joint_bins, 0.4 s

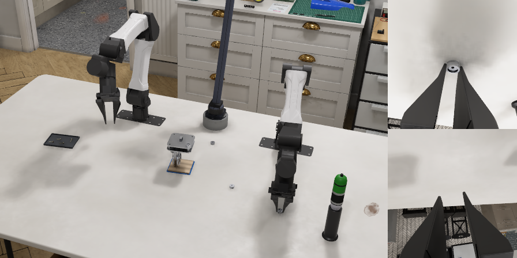R joints -4 -19 119 48 74 -23, 340 -286 147, 53 25 -81, -41 91 1, 27. L joints -8 20 106 34 90 0, 441 355 15, 34 4 -94, -14 99 0, 16. Camera 1810 527 1150, -80 -27 -53, -33 94 2

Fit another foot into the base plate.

128 128 128 128 128 128 92 129 127 125 134 128 128 45
